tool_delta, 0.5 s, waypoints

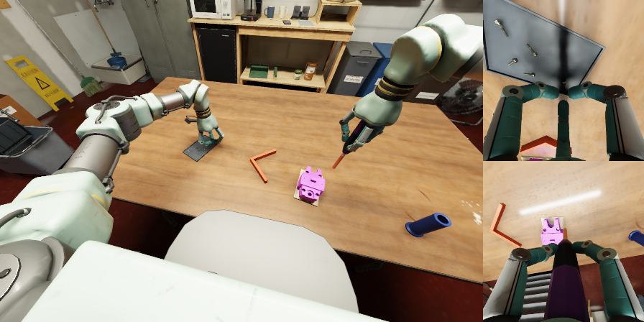R 328 337 345, -1 100 1, 55 2 -84, 26, tips 0 -18 146, 19 12 147, -19 11 146. L -136 538 552, 10 99 -3, -27 5 96, 16, tips 0 16 132, 14 -8 132, -14 -8 133. Base. Camera 560, 0 78 63, 100 0 0

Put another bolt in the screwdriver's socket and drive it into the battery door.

R500500499500500500485t503522488i461482471m535486476 L503503521499500493501t500500500i500500501m500500500 B500500500
